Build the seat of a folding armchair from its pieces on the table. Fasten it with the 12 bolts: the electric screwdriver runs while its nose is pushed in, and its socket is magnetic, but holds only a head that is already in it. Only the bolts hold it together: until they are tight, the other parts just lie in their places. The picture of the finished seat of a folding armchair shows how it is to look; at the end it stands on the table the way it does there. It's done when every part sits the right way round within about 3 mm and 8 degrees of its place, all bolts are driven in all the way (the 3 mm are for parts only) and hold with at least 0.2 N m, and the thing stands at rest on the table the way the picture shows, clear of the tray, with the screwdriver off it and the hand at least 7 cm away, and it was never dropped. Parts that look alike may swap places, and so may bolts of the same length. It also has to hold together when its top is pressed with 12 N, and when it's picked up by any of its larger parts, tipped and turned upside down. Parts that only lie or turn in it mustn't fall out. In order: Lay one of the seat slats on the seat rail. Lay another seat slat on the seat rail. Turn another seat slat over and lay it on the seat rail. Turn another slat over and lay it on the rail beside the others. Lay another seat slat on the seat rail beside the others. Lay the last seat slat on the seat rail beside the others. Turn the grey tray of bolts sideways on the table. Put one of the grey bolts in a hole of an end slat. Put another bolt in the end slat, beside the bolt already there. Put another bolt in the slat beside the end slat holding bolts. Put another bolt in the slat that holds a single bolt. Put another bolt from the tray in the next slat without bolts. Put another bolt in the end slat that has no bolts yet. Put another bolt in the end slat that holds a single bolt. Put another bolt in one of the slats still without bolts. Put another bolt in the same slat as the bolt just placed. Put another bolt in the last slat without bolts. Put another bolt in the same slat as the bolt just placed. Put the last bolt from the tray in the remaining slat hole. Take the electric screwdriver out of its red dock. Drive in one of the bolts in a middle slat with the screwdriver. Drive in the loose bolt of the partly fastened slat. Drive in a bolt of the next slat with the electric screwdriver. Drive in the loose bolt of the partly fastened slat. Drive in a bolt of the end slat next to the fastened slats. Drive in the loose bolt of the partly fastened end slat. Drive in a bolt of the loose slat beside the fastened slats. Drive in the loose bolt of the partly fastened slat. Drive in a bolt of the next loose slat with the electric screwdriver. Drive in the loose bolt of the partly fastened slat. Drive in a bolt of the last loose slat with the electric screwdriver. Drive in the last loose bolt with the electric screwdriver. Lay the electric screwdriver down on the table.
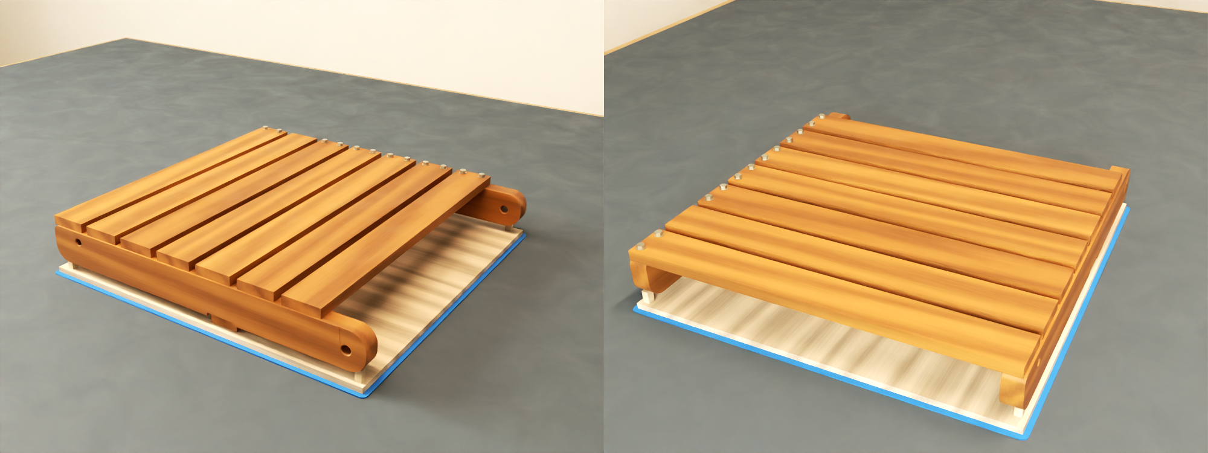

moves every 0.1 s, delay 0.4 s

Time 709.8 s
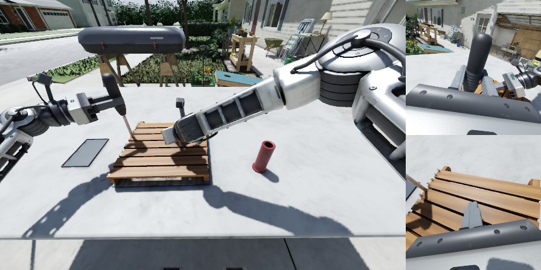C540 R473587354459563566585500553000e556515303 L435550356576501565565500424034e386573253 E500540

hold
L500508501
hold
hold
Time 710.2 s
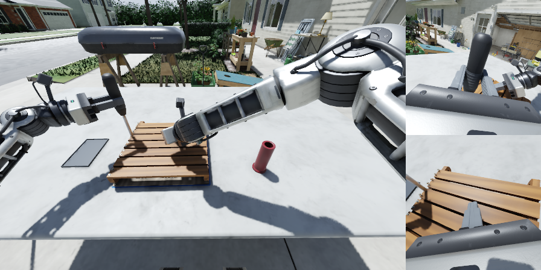C540 R473587354459563566585500553000e555515303 L435551356576501565565500424034e386573253 E500540

hold
hold
hold
hold
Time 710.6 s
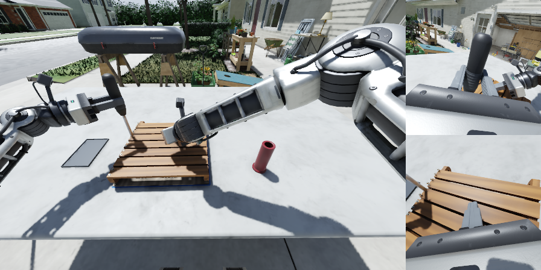C540 R473587354459563566585500553000e555515303 L435551356576501565565500424034e386573253 E500540

hold
hold
hold
hold
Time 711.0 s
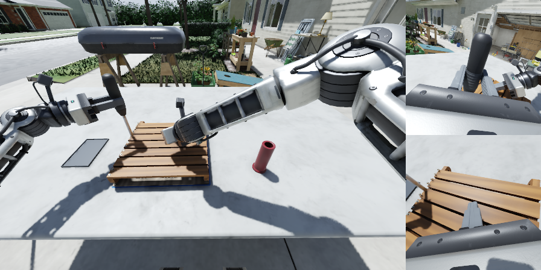C540 R473587354459563566585500553000e556515303 L435551356576501565565500424034e386573253 E500540

hold
hold
hold
hold
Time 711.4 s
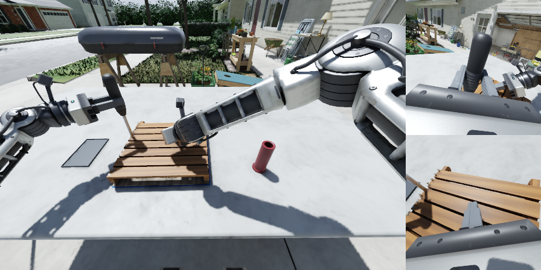C540 R473587354459563566585500553000e556515303 L435551356576501565565500424034e386573253 E500540

hold
hold
hold
hold
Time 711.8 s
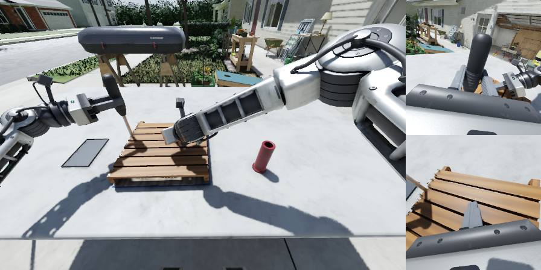C540 R473587354459563566585500553000e556515303 L435551356576501565565500424034e386573252 E500540

hold
hold
hold
R501507499 L500503501
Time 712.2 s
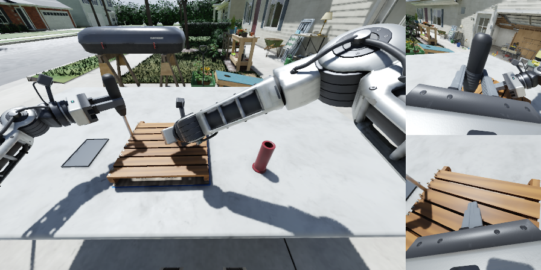C540 R473587354459563566585500553000e556515303 L435551356576501565565500424034e386573253 E500540

L500498501
R501508499 L501495500
R500509500 L500492500
R500510499 L500490498
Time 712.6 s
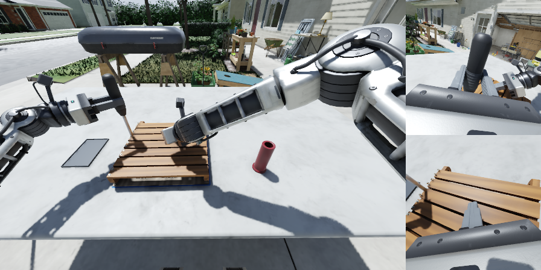C540 R473587354459563566585500553000e556515303 L435551356576501565565500424034e386573253 E500540

R501511498 L500490495
R501512498 L500497492
R501513498 L500500489
L500501491
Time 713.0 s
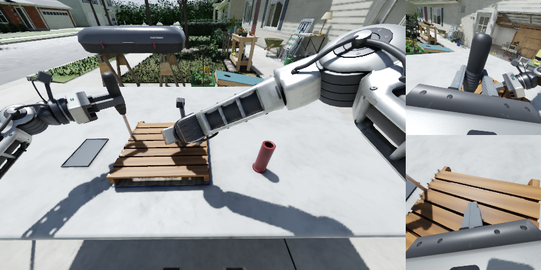C540 R473587354459563566585500552000e556516303 L436549356576502565565500424034e385572253 E500540

L500502496
L500502500
L500503501
hold
